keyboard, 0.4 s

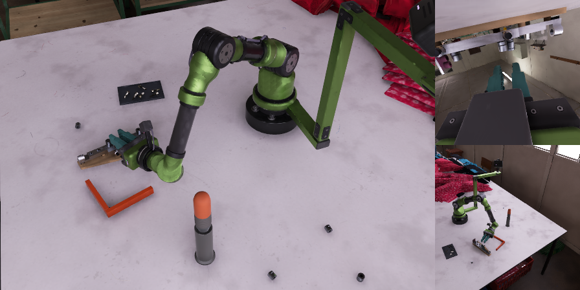R -278 781 825, -72 13 68, -68 -1 -73, 18. Camera 858, -1 70 71, 100 1 0

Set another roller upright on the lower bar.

> a11 r13 w5 k12 e11 j8
